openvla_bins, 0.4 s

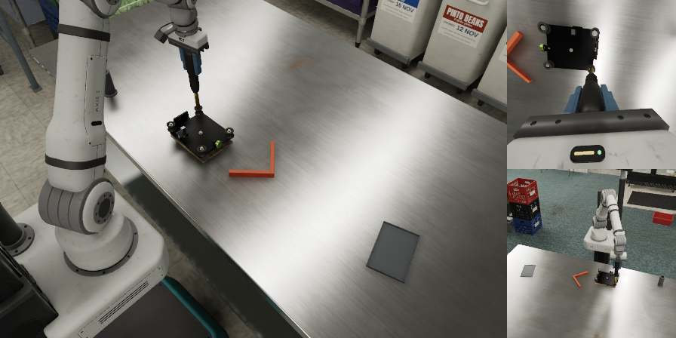R -180 -299 1210, 2 65 76, -82 -43 39, 34. Base. Camera 923, -1 -66 -75

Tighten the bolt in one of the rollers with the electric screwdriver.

128 130 130 128 128 128 1 128 128 128
